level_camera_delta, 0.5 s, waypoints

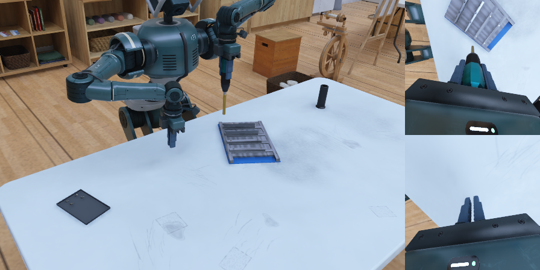R -95 725 1179, -5 100 4, 48 6 -88, 7. L 97 501 1309, 1 100 0, 49 -1 -87, 34. Base. Camera 1575, 1 50 86, 100 -3 0

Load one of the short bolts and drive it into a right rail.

R398504429503483502501 L479495489499495500467 B500500500
